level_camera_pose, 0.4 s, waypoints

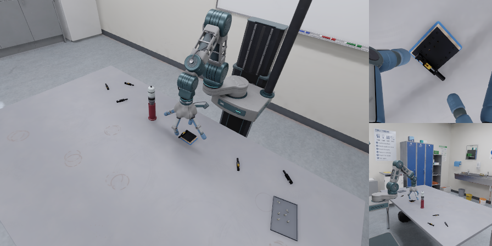R 50 715 755, 1 100 0, -64 0 -77, 84, tips 0 -51 157, 124 0 138, 0 51 158, -124 0 138. Base. Camera 785, 5 67 74, 100 -7 0
R512679439501600500436500423084t500500500i500500500m500500500r500500500 B500500500

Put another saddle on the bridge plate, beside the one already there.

R542675420500600500458500409084m500501500
